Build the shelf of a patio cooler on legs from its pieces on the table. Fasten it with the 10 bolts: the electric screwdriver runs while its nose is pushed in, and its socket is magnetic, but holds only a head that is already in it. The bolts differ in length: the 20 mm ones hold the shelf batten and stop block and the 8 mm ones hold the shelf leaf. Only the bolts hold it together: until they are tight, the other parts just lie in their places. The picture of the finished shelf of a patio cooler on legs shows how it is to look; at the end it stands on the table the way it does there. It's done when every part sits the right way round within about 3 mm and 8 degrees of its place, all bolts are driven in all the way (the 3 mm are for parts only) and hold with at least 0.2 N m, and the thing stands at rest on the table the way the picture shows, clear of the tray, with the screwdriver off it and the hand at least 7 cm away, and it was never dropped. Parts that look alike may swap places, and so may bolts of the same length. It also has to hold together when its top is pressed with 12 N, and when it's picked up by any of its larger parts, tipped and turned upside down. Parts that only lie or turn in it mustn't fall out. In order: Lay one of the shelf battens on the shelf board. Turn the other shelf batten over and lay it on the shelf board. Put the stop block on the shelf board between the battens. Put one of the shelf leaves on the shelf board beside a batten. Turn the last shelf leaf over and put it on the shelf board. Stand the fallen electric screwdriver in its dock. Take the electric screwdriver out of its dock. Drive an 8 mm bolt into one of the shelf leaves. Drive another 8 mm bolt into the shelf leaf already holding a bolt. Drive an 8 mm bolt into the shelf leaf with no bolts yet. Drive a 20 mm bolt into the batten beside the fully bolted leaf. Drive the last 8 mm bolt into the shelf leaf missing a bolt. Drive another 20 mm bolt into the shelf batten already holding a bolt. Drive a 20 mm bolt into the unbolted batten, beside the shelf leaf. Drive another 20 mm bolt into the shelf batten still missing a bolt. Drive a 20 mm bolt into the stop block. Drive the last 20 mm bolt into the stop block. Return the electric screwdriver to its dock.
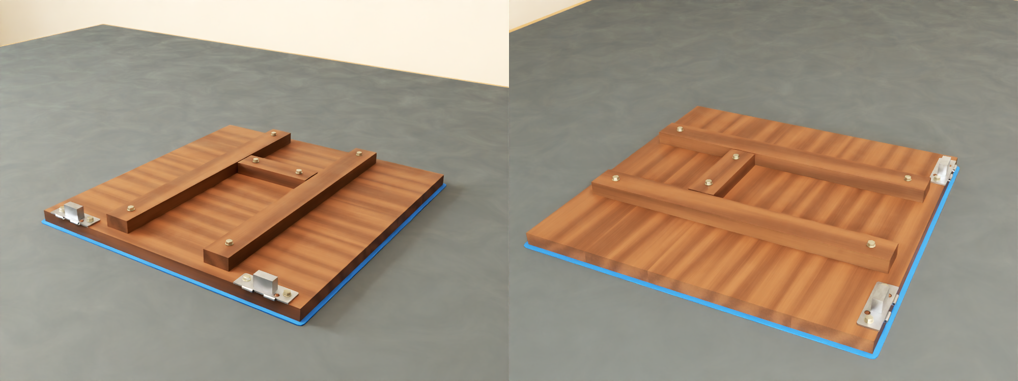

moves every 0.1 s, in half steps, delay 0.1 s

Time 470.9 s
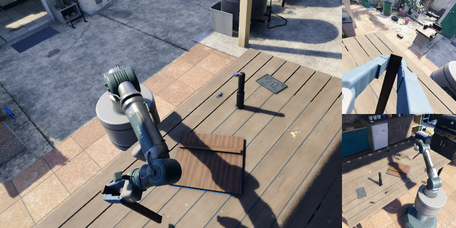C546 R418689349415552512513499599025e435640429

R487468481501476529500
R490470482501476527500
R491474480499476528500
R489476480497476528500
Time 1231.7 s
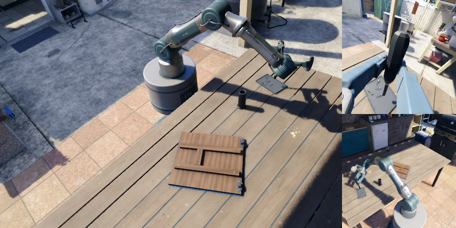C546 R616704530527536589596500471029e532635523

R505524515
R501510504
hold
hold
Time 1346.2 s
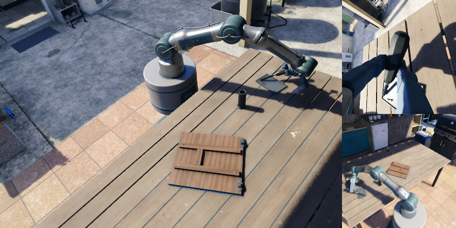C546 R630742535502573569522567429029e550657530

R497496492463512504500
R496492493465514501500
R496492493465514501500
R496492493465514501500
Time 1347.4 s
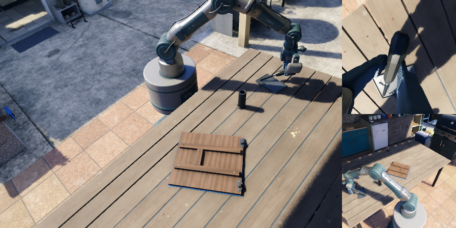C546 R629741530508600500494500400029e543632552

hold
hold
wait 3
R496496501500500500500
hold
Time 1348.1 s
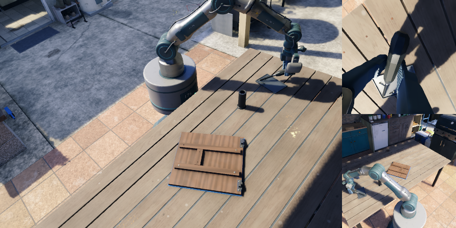C546 R629741530507600499493500400029e543632552

hold
hold
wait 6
R494498502511496501500
R495500504525490498500
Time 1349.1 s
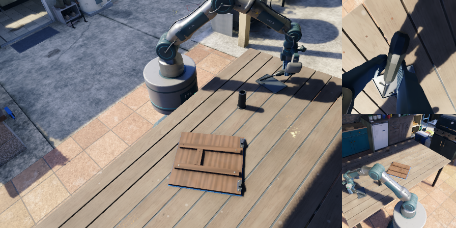C546 R629741530507600500494500400029e543632552

R495502504535486499500
R496502506537486498500
R496502508537484498500
R497500510537484496500
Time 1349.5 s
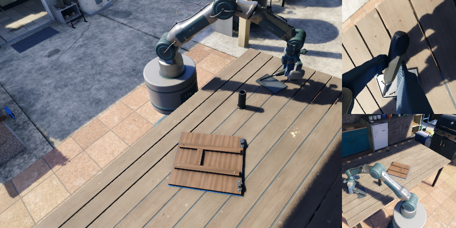C546 R630742531507597523502523403029e544635546

R497500510537484496500
R496500508537486496500
R496500508537486496500
R497500510539486495500
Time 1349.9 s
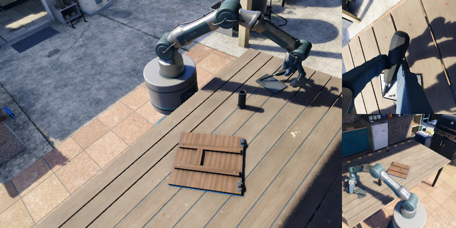C546 R630742533505588548513547413029e546643538

R497500510539484495500
R495498510539484495500
R494498508537486496500
R494496508537486496500
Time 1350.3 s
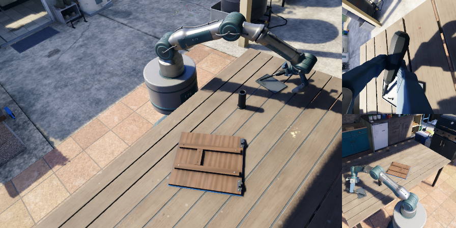C546 R630742535501572569522567429029e550656531

R494496506528488497500
R495498504
hold
hold
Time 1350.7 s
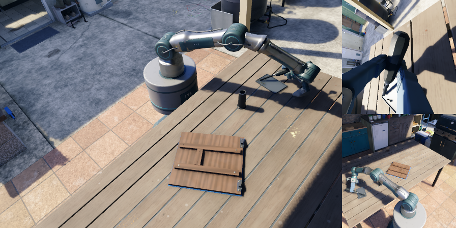C546 R630742535497561579526577442029e553668526

hold
hold
hold
hold
hold
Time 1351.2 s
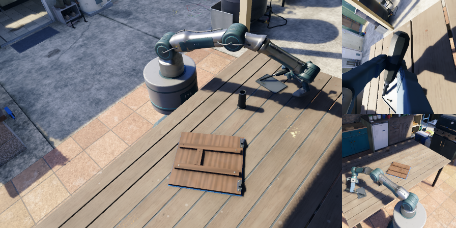C546 R630742536497561579527577442029e553668526

hold
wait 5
R496496499497500499500
R495496497485506501500
R496498495473510501500
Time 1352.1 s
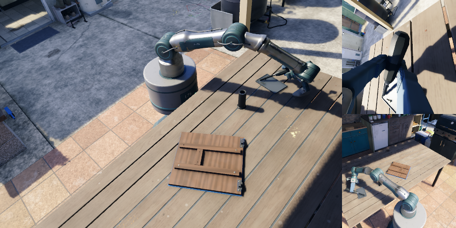C546 R630742535497562578526576440029e553668526

R496496493465512501500
R495496491463514502500
R495496491465514501500
R493494492465514501500
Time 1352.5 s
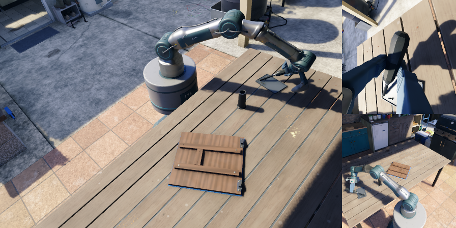C546 R630743534503579561518559421029e550653532

R493494492463514502500
R494494494463514502500
R494494494465514503500
R494494494465514503500
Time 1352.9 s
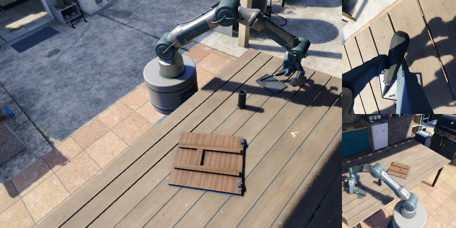C546 R630742532507593537509537407029e546641540

R494494494465514503500
R494494496465514503500
R494494496465514501500
R494492496466514501500
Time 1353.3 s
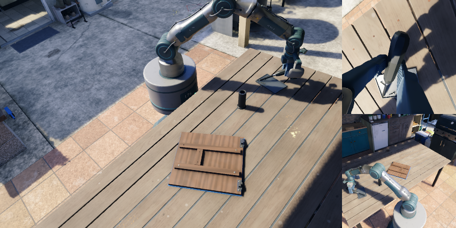C546 R629742531507599512498512401029e543634547

R495494497479508501500
hold
R496498499
hold
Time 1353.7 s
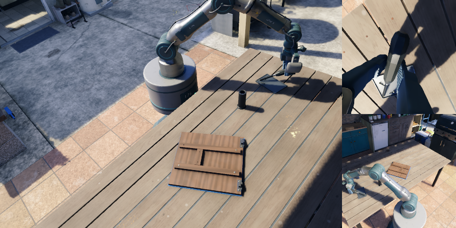C546 R629741530507600499494500400029e543632552

hold
hold
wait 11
R496502499504500505500
R498508501508498510500
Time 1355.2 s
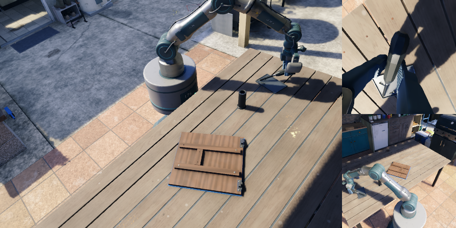C546 R629741530507600499494500400029e543632552

R500514500510498516500
R500516500510498516500
R503510501508498510500
R504500501
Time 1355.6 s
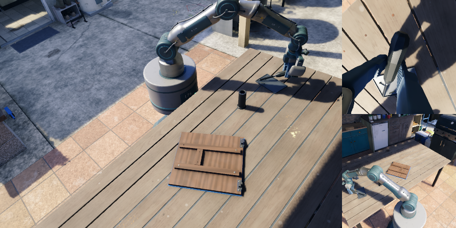C546 R630745530497600506495505400029e548639550

R508490499503500501500
R508486499
R506476498499500498500
R500466500498500494500
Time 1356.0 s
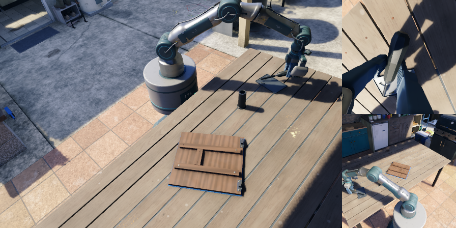C546 R632744530495600507495507400029e550642549

R494458500498500488500
R486462496497500480500
R482458491497500472500
R478452493495500468500
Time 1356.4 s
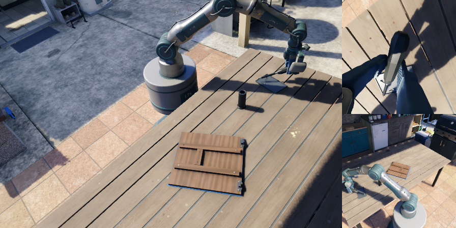C546 R631737529507600505496505400029e544634550

R474450492495500468500
R468452494495500468500
R466454493495500468500
R464454493495500468500
